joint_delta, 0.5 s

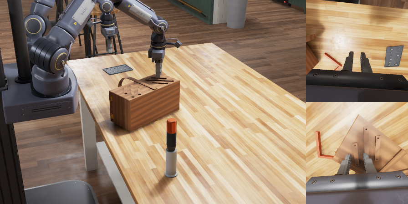R joints -40 62 -42 79 21 54 28, 545 -68 936, 0 0 -100, -45 -89 0, 33. L joints -19 25 -24 118 -16 39 10, 394 232 971, 1 0 -100, 0 100 0, 17. Torso joints 580. Base. Camera -80 -1768 1673, 30 85 -44, 94 -33 -1

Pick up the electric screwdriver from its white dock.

R542378472604450482397529 L501500500499500500499500 B500500500
